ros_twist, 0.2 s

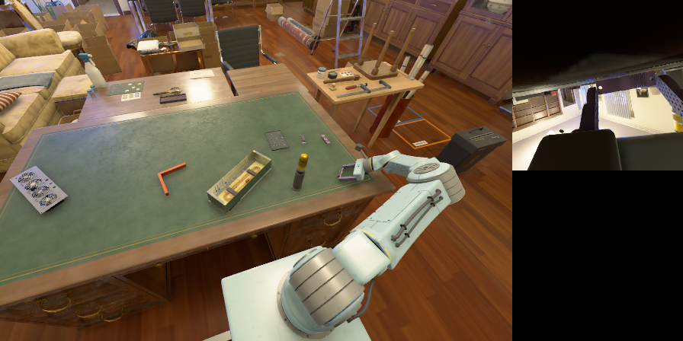R 503 -437 779, 56 59 -58, -72 69 1, 72. Base. Camera 14 161 1521, 62 -20 -76, -30 -95 0

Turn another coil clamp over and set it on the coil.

twist: {linear: {x: 0.011, y: 0.004, z: 0.033}, angular: {x: -0.73, y: 0.70, z: 0.00}}
gripper: {position: 0.072}
cmd_vel: {linear: {x: 0.000, y: 0.000}, angular: {z: 0.00}}
